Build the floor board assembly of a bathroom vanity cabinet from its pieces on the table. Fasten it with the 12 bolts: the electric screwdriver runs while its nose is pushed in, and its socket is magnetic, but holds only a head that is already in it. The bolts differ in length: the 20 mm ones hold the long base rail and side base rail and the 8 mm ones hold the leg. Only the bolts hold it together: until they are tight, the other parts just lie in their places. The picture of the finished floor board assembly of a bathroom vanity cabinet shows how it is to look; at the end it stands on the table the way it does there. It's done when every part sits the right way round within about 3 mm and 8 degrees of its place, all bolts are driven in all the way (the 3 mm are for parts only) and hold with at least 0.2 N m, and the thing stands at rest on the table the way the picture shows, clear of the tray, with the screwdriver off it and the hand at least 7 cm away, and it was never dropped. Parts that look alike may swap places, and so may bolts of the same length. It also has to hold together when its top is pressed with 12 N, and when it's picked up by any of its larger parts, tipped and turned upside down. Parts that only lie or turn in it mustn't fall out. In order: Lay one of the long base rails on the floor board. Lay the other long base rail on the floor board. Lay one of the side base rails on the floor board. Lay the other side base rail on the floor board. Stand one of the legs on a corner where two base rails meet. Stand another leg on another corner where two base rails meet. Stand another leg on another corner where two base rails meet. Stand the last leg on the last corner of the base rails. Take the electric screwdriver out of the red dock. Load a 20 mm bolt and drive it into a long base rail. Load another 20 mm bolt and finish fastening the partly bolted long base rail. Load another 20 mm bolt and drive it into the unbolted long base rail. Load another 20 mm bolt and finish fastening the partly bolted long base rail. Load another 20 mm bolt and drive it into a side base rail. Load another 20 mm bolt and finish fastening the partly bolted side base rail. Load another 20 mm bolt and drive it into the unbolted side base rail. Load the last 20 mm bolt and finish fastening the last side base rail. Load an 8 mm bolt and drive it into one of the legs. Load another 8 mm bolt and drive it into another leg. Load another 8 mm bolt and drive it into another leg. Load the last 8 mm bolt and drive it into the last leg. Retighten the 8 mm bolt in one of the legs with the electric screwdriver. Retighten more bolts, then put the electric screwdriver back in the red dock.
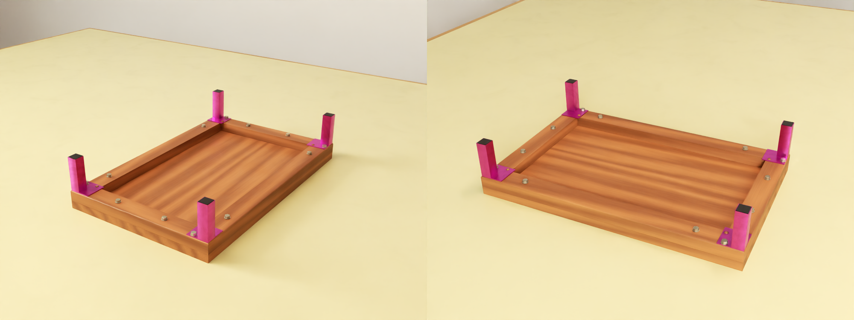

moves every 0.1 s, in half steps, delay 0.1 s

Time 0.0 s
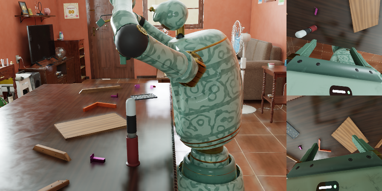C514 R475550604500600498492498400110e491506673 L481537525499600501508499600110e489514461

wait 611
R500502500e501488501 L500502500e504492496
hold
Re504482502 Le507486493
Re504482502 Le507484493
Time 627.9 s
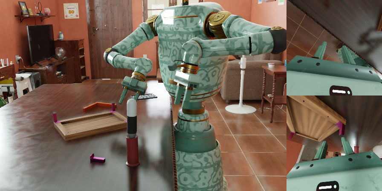C514 R474597576464576446593529479046e452548663 L532582523474596491465499594050e615522517

R490512512532450503500
R488510514531450504497
R487510515530450503507
R487510515531450501500
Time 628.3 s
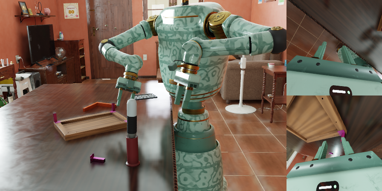C514 R471599578481587454593531521043e446537664 L532582523474596491465499594050e615522518

R487510515531450504500
R488510514531450504500
R488510516532450503500
R486508518532450503497
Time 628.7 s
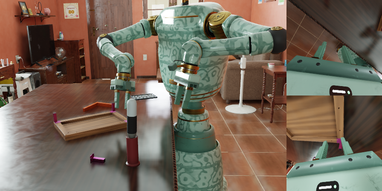C514 R469601581494595470577523560043e445530661 L532582523474596491465499594050e615522517

R485508516531450504507
R485508513528454504500
R487506512524460502500
R491504511518468502500
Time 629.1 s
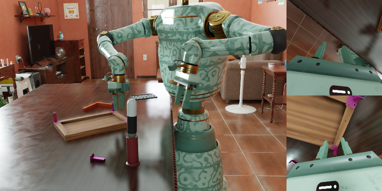C514 R466603584500600492548507587040e447527656 L532582523474596491465499594050e615522517

R491502508513478502500
R496500504507488502500
hold
hold
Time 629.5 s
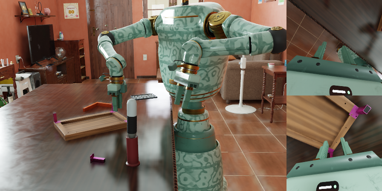C514 R464604586500600502532498595040e448526652 L532582523474596491465499594050e615522517

hold
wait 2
B501502500
B504505500
B507508500
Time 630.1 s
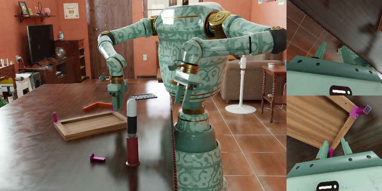C514 R464604585499600502532499595040e448526652 L532581523474596491465499594050e615522517

B509511500
B511514500
B514517500
B516520500
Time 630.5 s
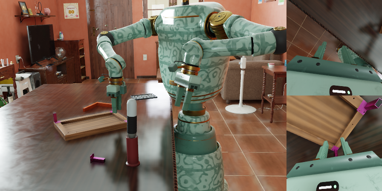C514 R464604578499600502532499595040e448526646 L532581516474596491465499594050e615522511

B518522501
B521525501
B522527500
B523529500
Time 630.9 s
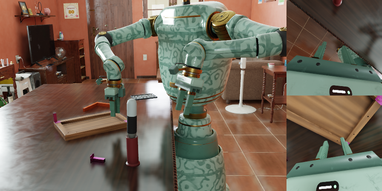C514 R463604565499600502532499595040e447526633 L531582502474596491465499594050e614522499

B525531500
B527532500
B527534501
B527534501
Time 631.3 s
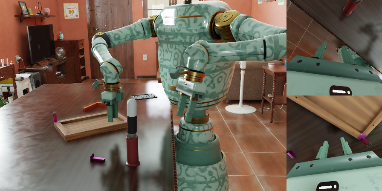C514 R462604547499600502532498595040e446526616 L530582485474596491465499594050e613522482

B529535500
B529535500
B528535500
B527534501
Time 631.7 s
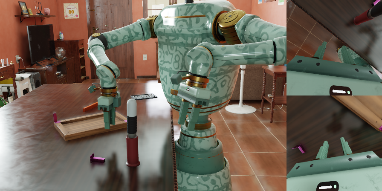C514 R461604528499600502532498595040e445526596 L529582465474596491465499594050e612522462

B527534501
B526532500
B526531500
B524529500
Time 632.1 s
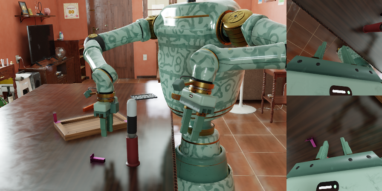C514 R460604509499600502532498595040e444526578 L528582446474596491465499594050e612522444

B521526500
R501498504500500500500 B520525501
B518522501
B516519500
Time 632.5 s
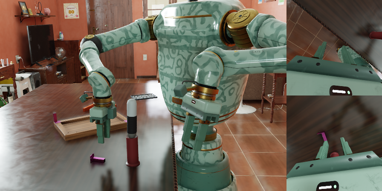C514 R460604494499600502531498595040e443526562 L528582432474596491464499593050e611522428

B514517500
B511514500
B508510500
B506507500
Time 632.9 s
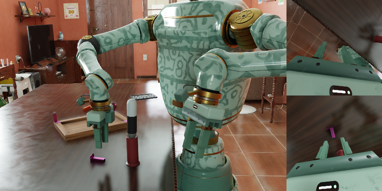C514 R459604485499600502531498595040e442526553 L527582423474596491464499593050e611522419

B504504500
hold
hold
hold
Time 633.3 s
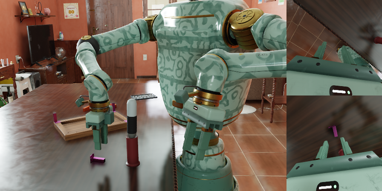C514 R459604483500600502531498595040e442526550 L527582421474596491464499593050e610522416

R500498500
hold
hold
hold
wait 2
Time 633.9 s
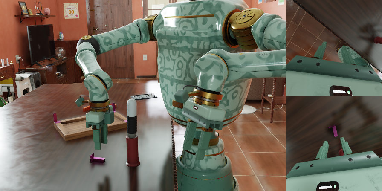C514 R459604483500600502531498595040e442526550 L527582421474596491464499593050e610522416

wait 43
R499504501500500500496
R497514503
R495528507500500500494
R494542511
R494550511
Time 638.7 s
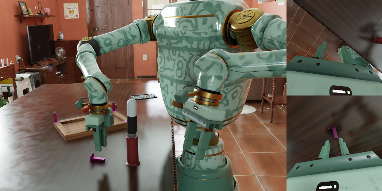C514 R458607484500600502531498595030e443528550 L527582421474596491464499593050e610522416

R495546507
R498536504
R499524501
R500514500500500500503
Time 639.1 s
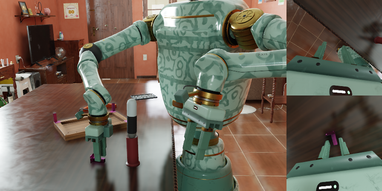C514 R457617486500600502532498595030e444535551 L527582421474596491464499593050e610522416

hold
R501500501500500500497
R501498501500500500467
hold
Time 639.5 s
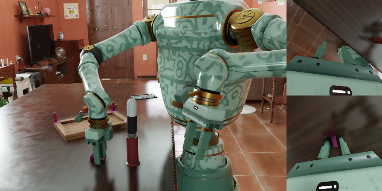C514 R457619486500600502532498595031e445536551 L527582421474596491464499593050e610522416

hold
hold
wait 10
R501492501500498500500
R496486504500496500500
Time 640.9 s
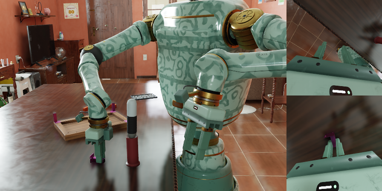C514 R457619486500600503531498595012e445536551 L527582421474596491464499593050e610522416

R484480509500490500500
R470480517500480500500
R454482526500470500500
R440486536500462500500
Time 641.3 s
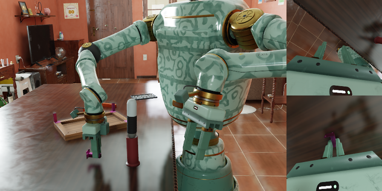C514 R452615488500600502520498598012e442533554 L527582421474596491464499593050e610522416

R433494539500456500500
R435504538500456500500
R446510530500464500500
R462512524500476500500
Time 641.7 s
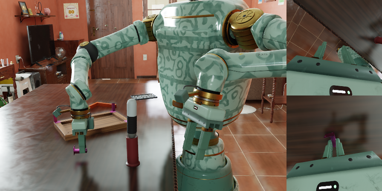C514 R438615496500600501489499599012e438533564 L527582421474596491464499593050e610522416

R480510513499486501500
R491508505
R497504503501498501500
hold
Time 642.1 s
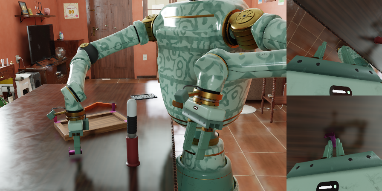C514 R434617499499600501480499598012e438535567 L527582421474596491464499593050e610522416

R501500499500500500500
hold
hold
R501500501
R501502501
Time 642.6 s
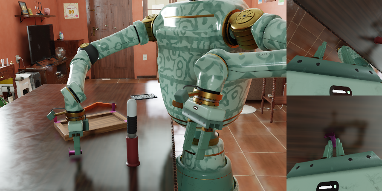C514 R434617498499600501480499598012e438535566 L527582421474596491464499593050e610522416

R501506501
R501506499
R500506500
R500506500
